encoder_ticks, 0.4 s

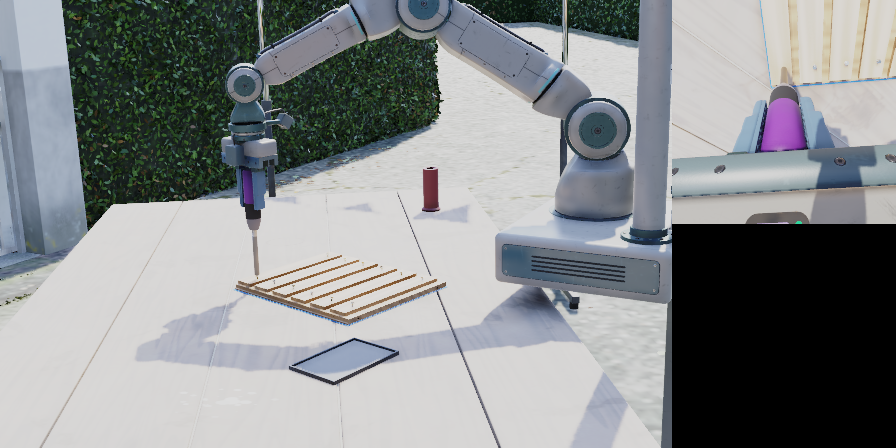R joints -20 50 17 68 -14 64 -39, 622 308 171, 0 0 -100, -97 24 0, 31. Torso joints 504. Base. Camera -453 1706 574, 52 -82 -25, -85 -53 -4
1826,2612,2241,2821,1887,2779,1599,31,504,0,0,2048

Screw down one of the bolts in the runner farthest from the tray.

1826,2613,2241,2821,1887,2778,1599,1,504,0,0,2048
